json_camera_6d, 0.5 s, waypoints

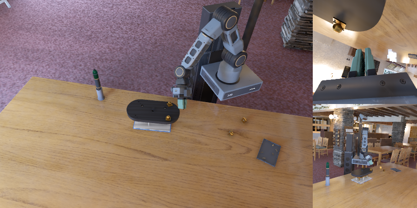R 142 14 1249, 0 100 7, 80 -4 60, 6. Base. Camera 1088, 1 -68 -73
{"arm": {"position": [0.142, 0.014, 1.249], "rotation": [-0.605, -0.059, 0.794, 0.796, -0.040, 0.604], "gripper": 0.006}, "base": [0.000, 0.000, 0.000]}

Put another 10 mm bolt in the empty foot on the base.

{"arm": {"position": [0.102, -0.047, 1.296], "rotation": [-0.005, -0.098, 0.995, 0.977, 0.214, 0.026], "gripper": 0.000}, "base": [0.000, 0.000, 0.000]}
